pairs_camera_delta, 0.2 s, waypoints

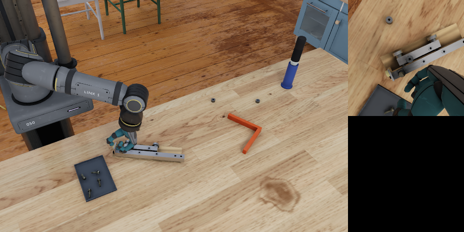R -190 100 998, -78 55 29, 59 50 64, 8, tips 15 25 90, 15 54 92, 5 36 62. Base. Camera 846, 1 -72 -70

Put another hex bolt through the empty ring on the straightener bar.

position x=-8 y=+8 z=-6 rotation rx=+14.2 ry=-6.4 rz=-11.1 grip=+1 thumb thumb_x=+0 thumb_y=+0 thumb_z=+0 index index_x=+0 index_y=-1 index_z=-1 middle middle_x=+0 middle_y=+0 middle_z=+0
